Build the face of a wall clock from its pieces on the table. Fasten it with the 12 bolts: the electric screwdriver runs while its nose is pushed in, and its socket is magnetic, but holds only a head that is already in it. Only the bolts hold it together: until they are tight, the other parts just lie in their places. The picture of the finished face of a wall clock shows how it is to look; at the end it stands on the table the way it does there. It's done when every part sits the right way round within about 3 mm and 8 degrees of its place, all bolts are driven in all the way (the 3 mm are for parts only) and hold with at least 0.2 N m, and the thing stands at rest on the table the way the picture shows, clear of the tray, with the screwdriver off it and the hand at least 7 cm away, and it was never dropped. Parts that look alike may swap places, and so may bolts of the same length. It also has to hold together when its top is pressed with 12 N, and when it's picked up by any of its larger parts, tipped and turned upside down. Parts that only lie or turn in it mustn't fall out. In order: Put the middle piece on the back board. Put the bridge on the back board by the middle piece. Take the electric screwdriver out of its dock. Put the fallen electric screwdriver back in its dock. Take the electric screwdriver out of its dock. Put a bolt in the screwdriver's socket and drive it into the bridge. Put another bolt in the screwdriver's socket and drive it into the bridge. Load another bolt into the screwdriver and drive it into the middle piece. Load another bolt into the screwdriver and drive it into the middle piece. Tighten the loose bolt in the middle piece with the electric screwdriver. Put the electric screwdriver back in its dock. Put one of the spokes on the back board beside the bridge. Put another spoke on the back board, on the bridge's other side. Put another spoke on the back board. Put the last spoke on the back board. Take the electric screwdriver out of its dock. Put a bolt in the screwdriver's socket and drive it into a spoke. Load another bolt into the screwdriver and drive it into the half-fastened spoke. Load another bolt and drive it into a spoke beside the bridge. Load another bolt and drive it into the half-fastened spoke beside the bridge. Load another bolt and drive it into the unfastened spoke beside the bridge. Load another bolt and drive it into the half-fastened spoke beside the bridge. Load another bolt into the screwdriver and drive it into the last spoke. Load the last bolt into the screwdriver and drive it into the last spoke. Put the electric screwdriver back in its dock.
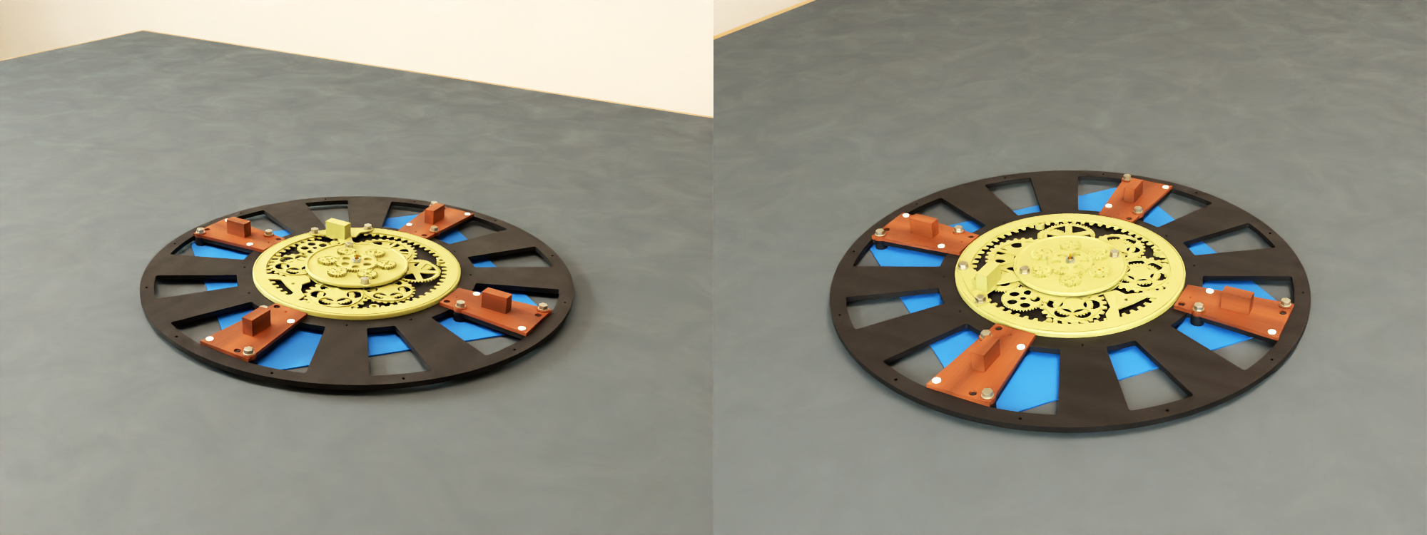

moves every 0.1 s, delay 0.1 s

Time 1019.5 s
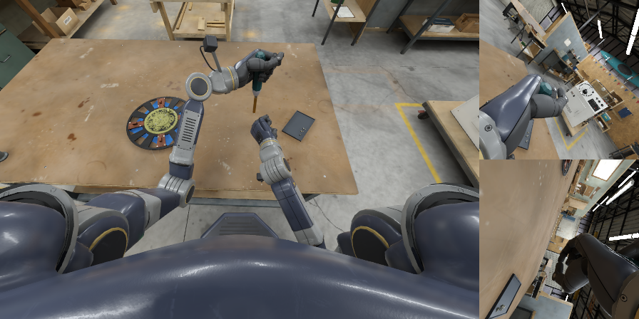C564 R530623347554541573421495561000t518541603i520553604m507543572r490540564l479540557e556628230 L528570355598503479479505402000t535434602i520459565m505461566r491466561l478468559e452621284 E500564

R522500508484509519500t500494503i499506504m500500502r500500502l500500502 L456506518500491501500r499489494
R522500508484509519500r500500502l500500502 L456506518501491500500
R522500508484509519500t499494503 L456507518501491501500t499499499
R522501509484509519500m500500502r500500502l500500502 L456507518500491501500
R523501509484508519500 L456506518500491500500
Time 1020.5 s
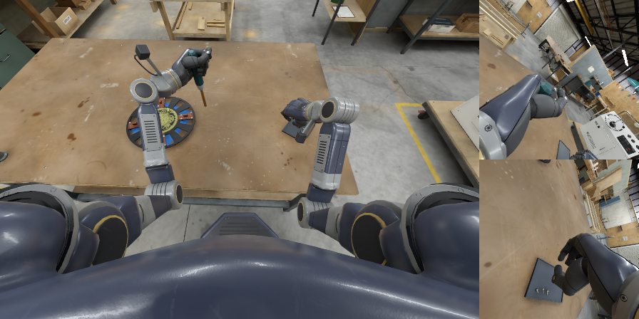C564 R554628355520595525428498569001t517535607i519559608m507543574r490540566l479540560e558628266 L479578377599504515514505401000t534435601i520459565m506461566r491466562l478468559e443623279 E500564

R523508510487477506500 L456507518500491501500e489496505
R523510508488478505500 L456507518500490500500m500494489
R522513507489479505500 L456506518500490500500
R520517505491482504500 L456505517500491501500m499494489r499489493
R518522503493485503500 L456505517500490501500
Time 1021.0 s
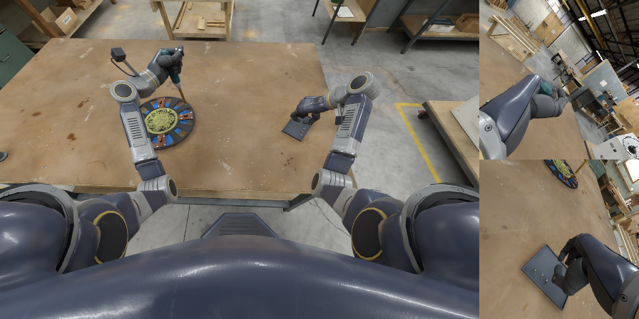C564 R566634360503600507406501533001t517535607i519559608m507543574r490540566l479540560e569618285 L455583388595503532531505405000t535435602i520459565m506461566r491466562l478468559e438621282 E500564

R513520501495490502500 L456505517500490501500t499498499
R508513500497494501500 L456506517500490501500
R504506499 L458508517500491500500
R501501499500499500500 L461511516500491500500
R500499499500500500500 L471514512l500492492
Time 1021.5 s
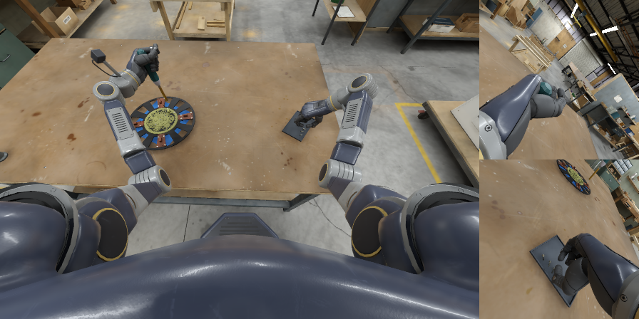C564 R571642360500600500402500520001t517535607i519559608m507543574r490540566l479540560e573613290 L431587399588503548547506412000t534435602i520459565m505461566r491466562l478468559e433617287 E500564

R500499499 L481516507
L490514504499499501500
L495509502
L498504500
hold
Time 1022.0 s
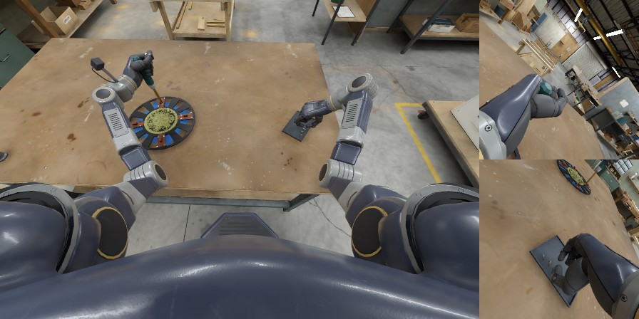C564 R571642360500600500402500520001t517535607i519559608m507543574r490540566l479540560e574612290 L423595403586504550550505414000t534435602i520459565m505461566r491466562l478468559e431615289 E500564

hold
hold
hold
hold
hold
Lt500498498
Lr498489493
hold
hold
hold
hold
hold
Lt499498500
Lm500494490
hold
hold
Lt499498498
Lr499489494
hold
hold
hold
hold
Li500495491
hold
hold
hold
Lt500499499i501495491
Lr499489493
Lm500494489
hold
hold
hold
Lt499499499
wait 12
Lt500498500
L501499500
hold
L501500499
L500501499
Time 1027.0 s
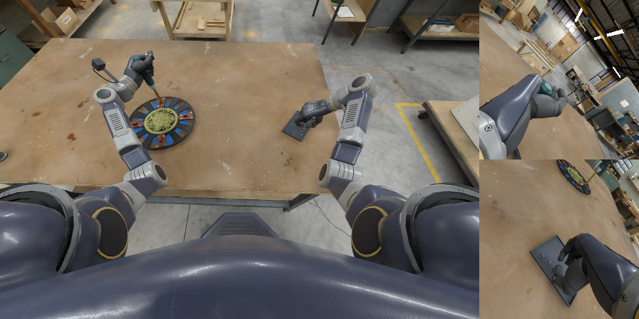C564 R571642360500600500402500520001t517535607i519559608m507543574r490540566l479540560e574612290 L423595403586504551550505414000t535435603i520459565m505461566r491466562l478468559e431615289 E500564

L500502499
L500502499t499498498
L500502499
L500502499
hold
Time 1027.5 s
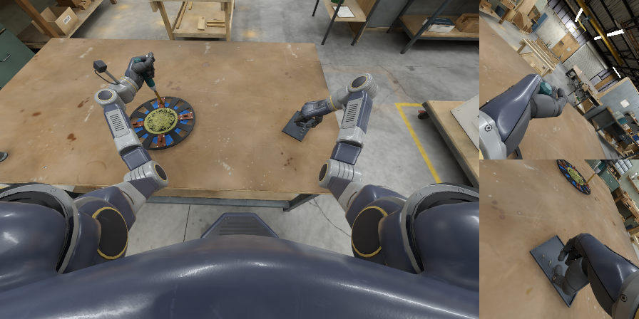C564 R571642360500600500402500520001t517535607i519559608m507543574r490540566l479540560e574612290 L423597403586504551550505414000t535435602i520459565m505461566r491466562l478468559e431615289 E500564

hold
L500501499
hold
hold
hold
hold
hold
Lt499499499
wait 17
L500504498l500492492
L500506498
L500508499
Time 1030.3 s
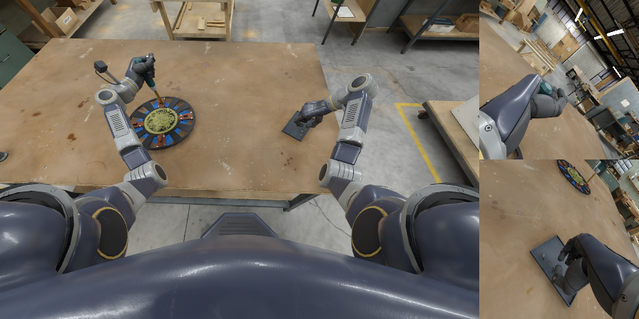C564 R571642360500600500402500520001t517535607i519559608m507543574r490540566l479540560e573612291 L423597403586504551550506414000t534435602i520459565m506461566r491466562l478468559e431615289 E500564

L499508499i500495490
L499508499t500498499
hold
hold
hold
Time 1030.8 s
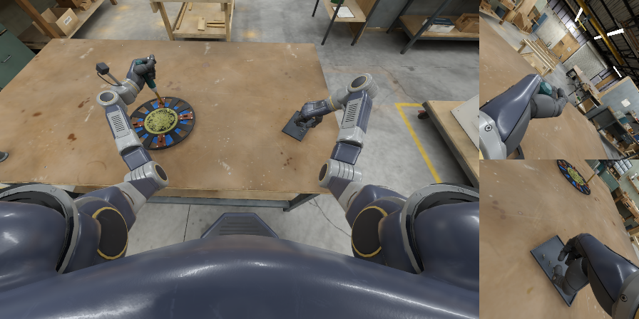C564 R570642360500600500402500520001t517535607i519559608m507543574r490540566l479540560e573612291 L423598404586505551551506414000t535435602i520459565m506461566r491466562l478468559e431615290 E500564

hold
hold
Lm499494489
hold
Li501495491
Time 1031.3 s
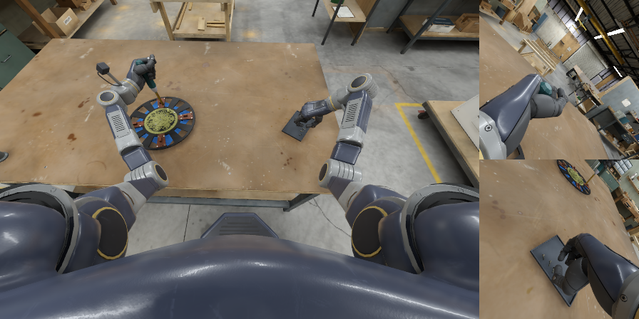C564 R570642360500600500402500520001t517535607i519559608m507543574r490540566l479540560e573612291 L423598404586505551551506414000t535435602i520459565m505461566r491466562l478468559e431615290 E500564

Lr498490493
hold
Lt499499499
hold
hold
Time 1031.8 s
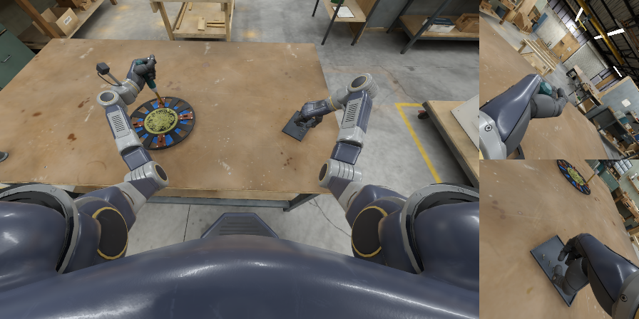C564 R571642360500600500402500520001t517535607i519559608m507543574r490540566l479540560e573612291 L423599404586505551551506414000t535435602i521459565m505461566r490466561l478468559e431615290 E500564

hold
hold
hold
hold
Lr499489494
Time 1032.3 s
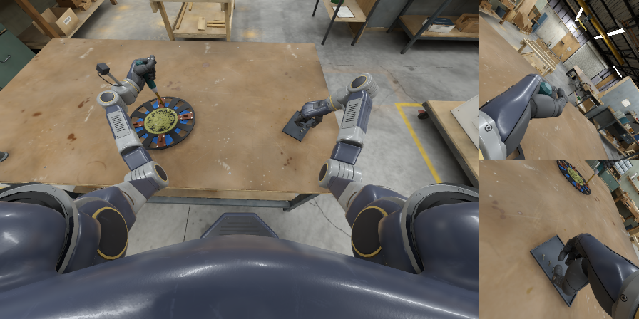C564 R571642360500600500402500520001t517535607i519559608m507543574r490540566l479540560e573612291 L423599404586505551551506414000t534435602i521459565m505461566r490466561l478468559e431615290 E500564

Lm500494489
hold
hold
hold
hold
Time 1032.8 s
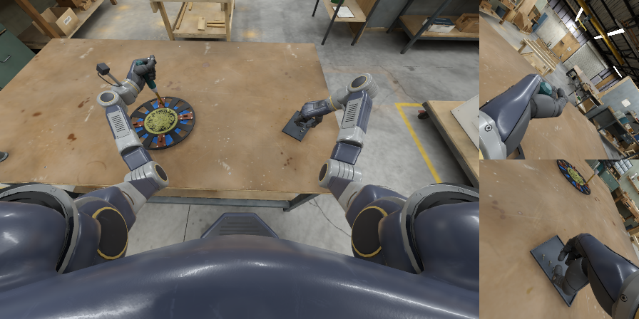C564 R571642360500600500402500520001t517535607i519559608m507543574r490540566l479540560e573612291 L423599404586505551551506414000t534435602i521459565m505461566r491466562l478468559e431615290 E500564

hold
hold
hold
hold
Lt500498500
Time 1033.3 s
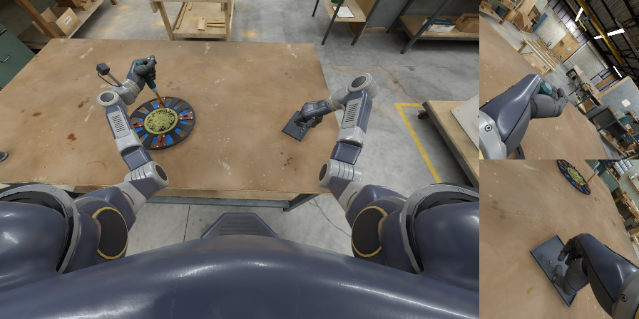C564 R571642360500600500402500520001t517535607i519559608m507543574r490540566l479540560e573612291 L423599404586505551551505414000t534435602i521459565m505461566r491466562l478468559e431615290 E500564

hold
Lr499490493
hold
hold
Lt499498498
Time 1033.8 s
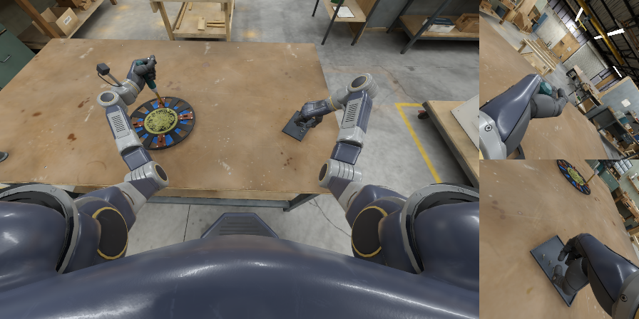C564 R571642360500600500402500520001t517535607i519559608m507543574r490540566l479540560e573612291 L423599404586504551551506414000t535435603i521459565m505461566r491466562l478468559e431615290 E500564

hold
Li500495490
hold
hold
hold
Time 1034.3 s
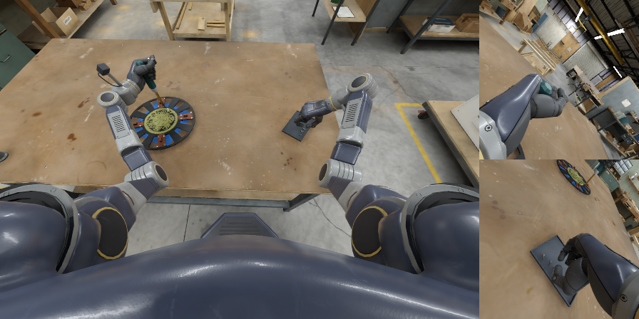C564 R571642360500600500402500520001t517535607i519559608m507543574r490540566l479540560e573612291 L423599404586504551551506414000t535434602i520459566m505461566r491466562l478468559e431615289 E500564

L499503499
L499500499t499499498
L499498494502500500500
L499497486507500500500
L499497478512500500500
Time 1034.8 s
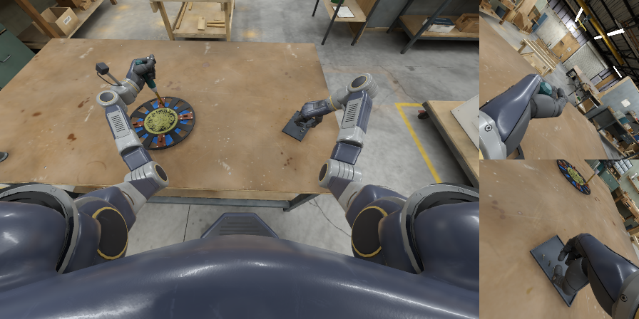C564 R571642360500600500402500520001t517535607i519559608m507543574r490540566l479540560e573612291 L423598403586504551551506414000t534435601i520459565m505461566r491466562l478467559e431615289 E500564

L500498472516500500500
L500500469518501500500t500499500
L500502468518501501500l501492491
L500503471517500501500
L500502476514500500500r498489493l501493491
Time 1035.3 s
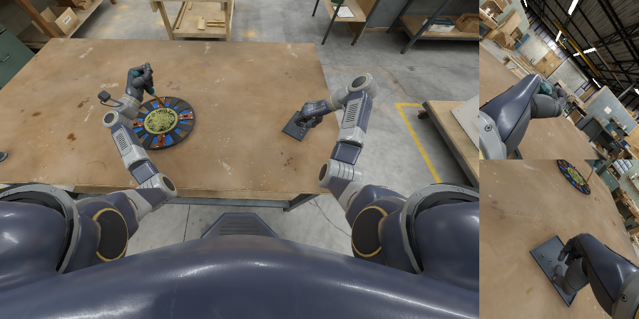C564 R571642360500600500402500520001t517535607i519559608m507543574r490540566l479540560e573612290 L423598387586488549550534420000t535435601i520459565m505461566r491466562l478467559e438622279 E500564

L500498483509500500500l499490490
L501492491
L503489498500501501500
L505490505496501501500t500498500i501495490
L509487514492500500500
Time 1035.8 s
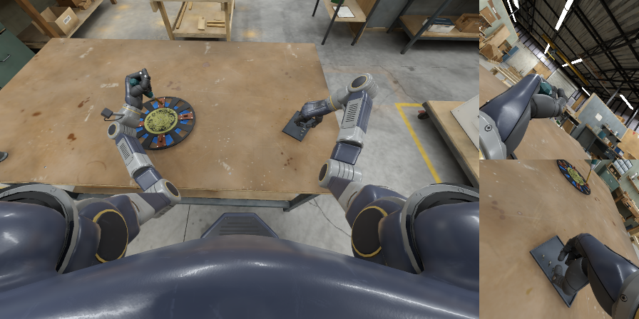C564 R571642360500600500402500520001t517535607i519559608m507543574r490540566l479540560e574612291 L424596382586482548550542424000t535435601i520459565m505461566r490466561l478468558e439623278 E500564

L514482522487500500500
L517477527483500501500l500490491
L516475528482500501500r499489494
L513478524485499500500e489490516
L509484516489499500500t499498498
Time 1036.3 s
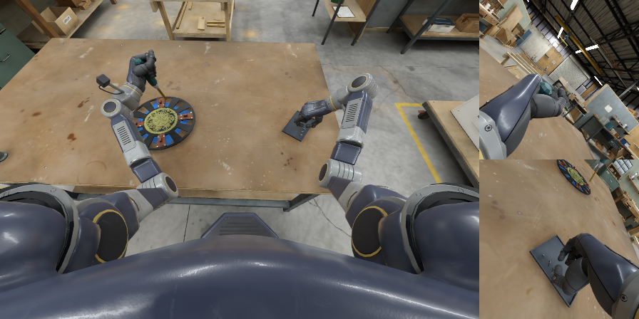C564 R571642360500600500402500520001t517535607i519559608m507543574r490540566l479540560e573612290 L431587394587494550549521416000t535435603i521459565m505461566r490466561l478468558e437620283 E500564

L505491508494499501500
L502495503
hold
hold
L500499498
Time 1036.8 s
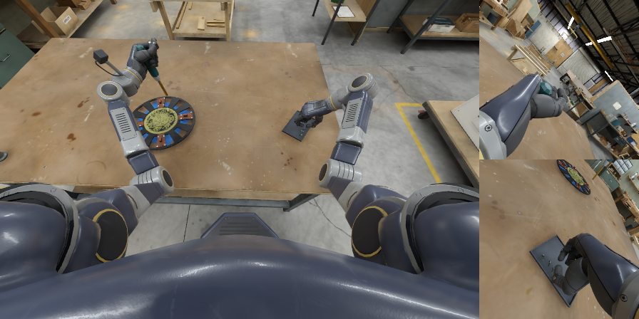C564 R571642360500600500402500520001t517535607i519559608m507543574r490540566l479540560e574612290 L433583399586499551551513415000t535434602i521459565m505461566r490466562l478468558e435618286 E500564

hold
Lm500494490
hold
hold
hold
Ll499490492
hold
Lr499489493
hold
hold
hold
hold
Lt499499498
Ll500490491
hold
hold
Lt499499500
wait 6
Lt500498500
Ll499491491
hold
hold
Lr499489494
hold
Ll500490491
Lt499498498
hold
hold
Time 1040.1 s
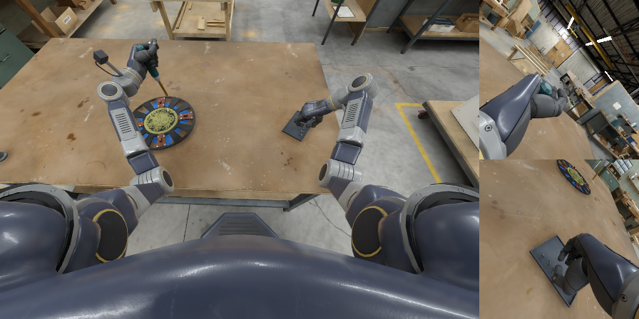C564 R571642360500600500402500520001t517535607i519559608m507543574r490540566l479540560e574612290 L433583399586499551551513415000t534435602i521459565m505461566r491466562l478467559e435618286 E500564

R500499500
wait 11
Li500495491
hold
hold
Ll500490490
hold
hold
Lr499489493
hold
hold
hold
hold
Lt500499499i501495491l500490491
hold
hold
hold
hold
hold
hold
hold
hold
hold
R500500497
R500501496
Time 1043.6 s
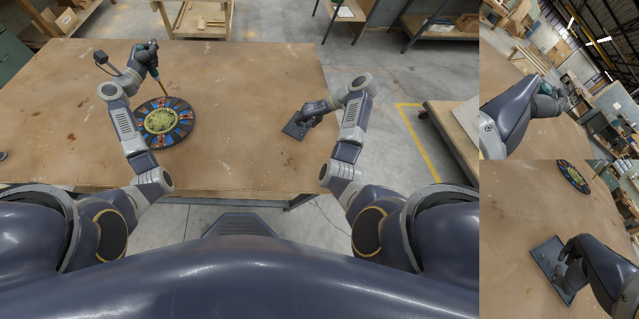C564 R571642360500600500402500520001t517535607i519559608m507543574r490540566l479540560e573612290 L433583399586499551551513415000t535435602i520459565m505461566r491466561l478468558e435618286 E500564

R501503493
R501505489
R501507488
R501508489
R500508492 Ll499490491
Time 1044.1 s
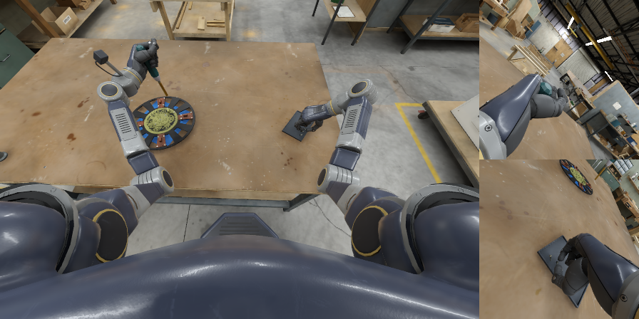C564 R571645356500600500402500520001t517535607i519559608m507543574r490540566l479540560e573615287 L433583399586499551551513415000t535435602i520459565m505461566r491466561l478468558e435618286 E500564

R500507496
R500505498 Lr498489494
R500503499
hold
hold
hold
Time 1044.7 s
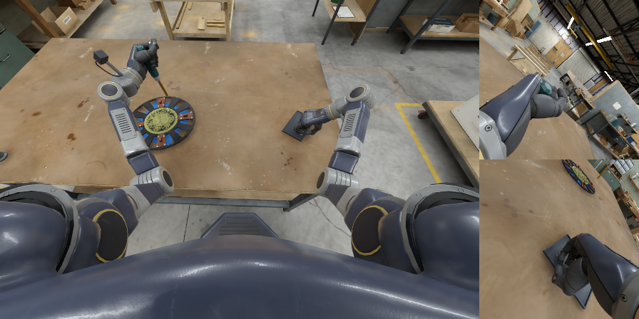C564 R571647355500600500402500520001t517535606i519559608m507543574r490540566l479540560e572617285 L433583399586499551551513415000t535435602i520459565m505461566r490466562l478468558e435618287 E500564

hold
Lt499498500
R500501500
R500502501 Lr499489494
R501502503
R501502505t500500501
R501502507 Lt499498498
R502502508 Lr499489493
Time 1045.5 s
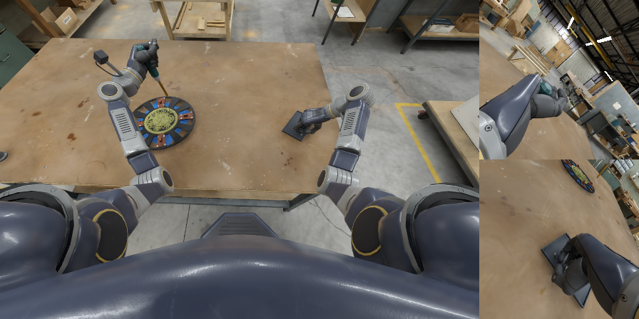C564 R572648357500600500402500520000t518537605i519559608m507543574r490540566l479540560e573616287 L433583399586499551551513415000t534435603i520459565m505461566r490466562l478468558e435618287 E500564

R502502508t499499501i500499500
R502501508t499501500i500497499m500500499r500500498l500500499
R502501508t500503499i501495498m500500497r500500497l500500497
R502501507t500504499i501495498r500500497
R501500506t500503499m500500497r500500497l501500497
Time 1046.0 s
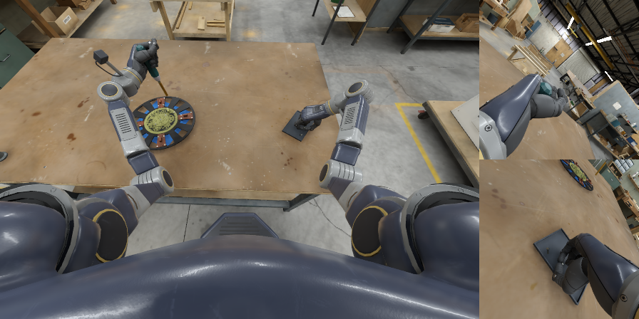C564 R572648361500600500402500520000t518539604i519555606m507543572r490540564l479540558e574613290 L433583399586499551551513415000t534435602i520459565m505461566r491466561l478468558e435618286 E500564

R501500504t500502499i500498499m500500497r500500497 Ll500490491
R500501501m500500497r500500497l500500498
R500501500t500503499i500497499m500500497r500500497l500500498 Lt500498498
Rm500500497l500500498
Rm500500497r500501497l500501498
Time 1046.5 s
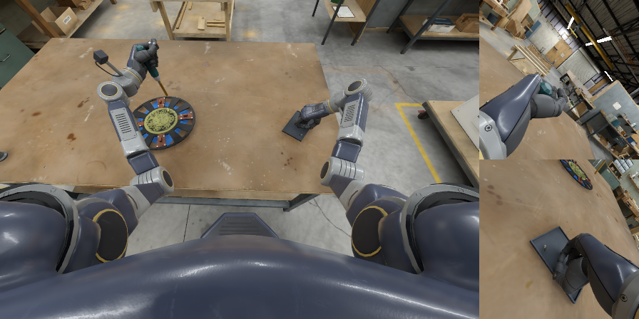C564 R573648363500600500402500520000t518540604i519554606m507543567r490540559l479540554e574611292 L433583399586499551551513415000t535434601i520459565m505461566r491466561l478467558e435618287 E500564

Rm500500497l500501498 Lt499499499
Rl500501498
Rm500501498r499501499
Rl500501499
Rm500501499r499501499
Rr500501499
Rr500501499 Ll500490492
hold
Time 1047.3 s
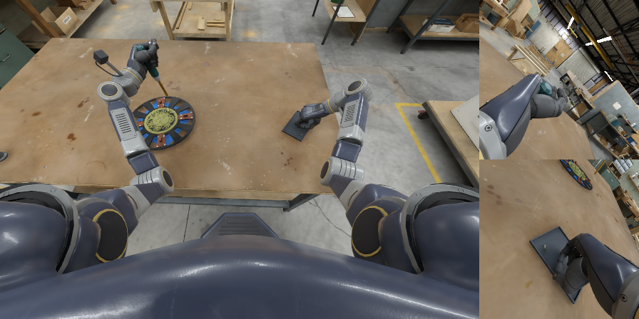C564 R573648363500600500402500520000t518540605i519554606m507545563r490542556l478542551e574611292 L433583399586499551551513415000t534435601i520459565m505461566r491466561l478467558e435618287 E500564

Lt500499500i501495490
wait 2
Rt501506498i501495498r500500501
R500499499t501510494i502491495m500500501l500500501
R500497499t502513492i503489493
R500491499t502513492i503488492r500501500 Lt499498499
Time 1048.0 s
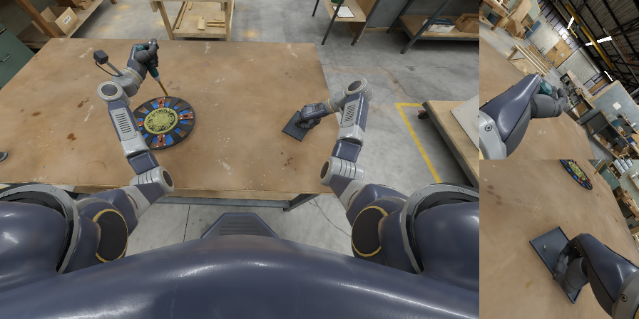C564 R573648363500600500402500520000t518541605i519554606m507545564r490542557l478542552e574611292 L433583399586499551551513415000t535435602i521459565m505461566r491466562l478467559e435618286 E500564

R500486499m500500499r500501499l500500499
R500486499 Li500495490l499491491
R500489498
Lr499489494
R501498499
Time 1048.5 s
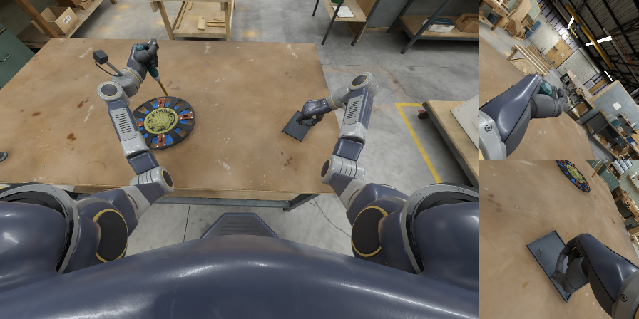C564 R573643363500600500402500520000t518541605i519554606m507545563r490543556l478542551e575610293 L433583399586499551551513415000t534435602i520459565m505461566r491466562l477467559e435618286 E500564

hold
R500499499 Lt500498498
hold
R498496498501501499500 L504498497499501500500
R495491498502504499500 L510497495499503500500
R489483496504510498500 L521495490499505501500
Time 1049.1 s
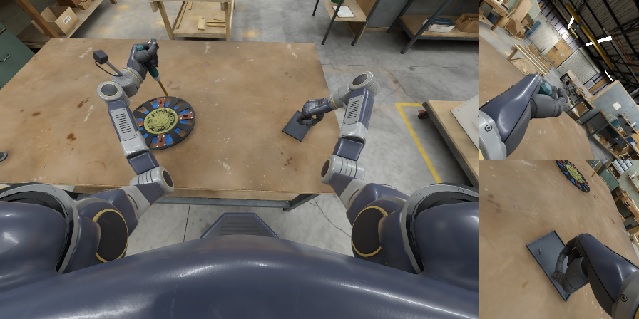C564 R573642363501600501402500520000t518541605i519554606m507545563r490543556l478542551e575610292 L434583399586499550550512414000t535434601i520459565m505461566r491466562l477467559e435618286 E500564

R483473493506516496500 L533492484499507501500t499498499
R480474490509519495500 L541490480499509501500
R481481489511521494500 L543489479499510501500l500490491
R482488488512521493500 L544490480499511501500
R482491487512521493500 L545490480499511501500r499489493
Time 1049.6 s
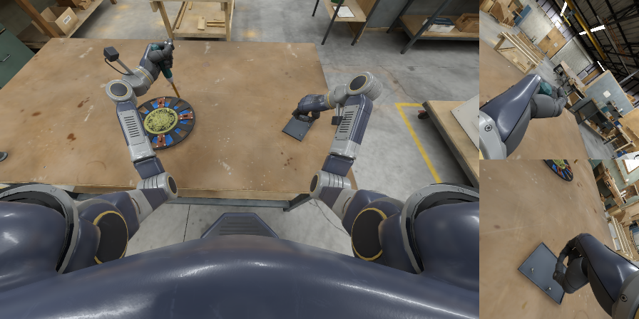C564 R564631360510599513413503548000t518541605i519554606m507545563r490543556l478542551e567620282 L452579391592501538538511408000t534434601i520459565m505461566r491466562l477467559e438621283 E500564

R481493487512521493500 L546490480499511501500
R481493487512521492500 L546490480499511501500
R481494487513520492500 L545490480499511501500i501495491
R480495486513519492500 L545490479499511501500
R479496485513512488500 L544490479499511501500t500499500
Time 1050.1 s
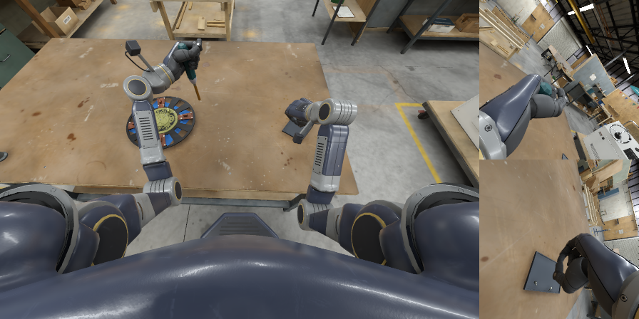C564 R555627354532591527439498579000t518541605i519554606m507545563r490543556l478542551e557628263 L477574379598502518518509402000t534434601i520459565m505461566r491466561l478467559e442622281 E500564

R478496485514502483500 L544490480499510501500
R477497485514496480500 L544491480499510502500
R477499485514495479500 L545490479499511502500
R477500485514495478500t501513492 L545490480499511501500
R477501486514494478500 L546490480499511501500
